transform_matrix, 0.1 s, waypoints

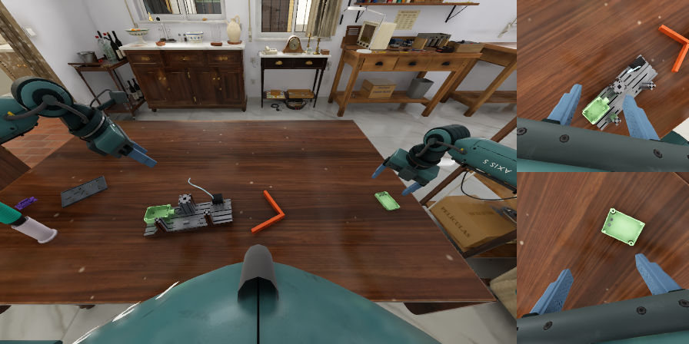R 500 -453 124, 17 1 -98, -65 -75 -13, 91. L 480 314 259, 30 -30 -91, -71 -70 0, 60. Base. Head 0 45. Camera 111 0 568, 71 0 -71, 0 -100 0
right matrix: 0.741 -0.649 0.175 0.500 -0.661 -0.751 0.013 -0.453 0.123 -0.125 -0.985 0.124; gripper: 0.091
left matrix: 0.635 -0.712 0.300 0.480 -0.645 -0.703 -0.300 0.314 0.425 -0.003 -0.905 0.259; gripper: 0.060
base: 0.000 0.000 0.000
head: -0.001 0.787

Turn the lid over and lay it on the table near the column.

right matrix: 0.482 -0.871 0.093 0.504 -0.875 -0.485 -0.007 -0.484 0.051 -0.078 -0.996 0.093
left matrix: 0.635 -0.713 0.298 0.480 -0.647 -0.701 -0.298 0.314 0.422 -0.004 -0.907 0.259
base: 0.001 0.000 0.000
head: 0.003 0.784
